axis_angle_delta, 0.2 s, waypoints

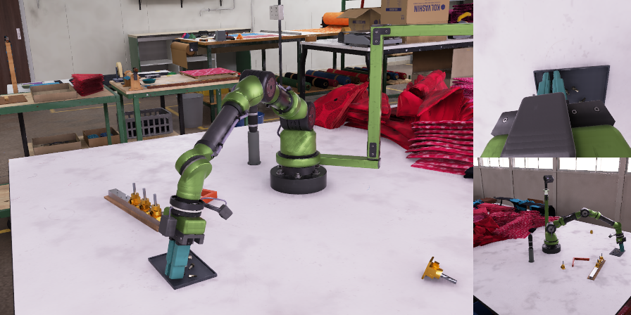R 618 -92 20, 23 -16 -96, -55 -83 0, 8. Camera 1451 399 540, -89 -36 -29, -37 93 -4

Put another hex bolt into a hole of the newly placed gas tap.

position: -1.9 -0.7 3.0; rotation: 0.03 0.25 0.97 7.2; gripper: 0.0
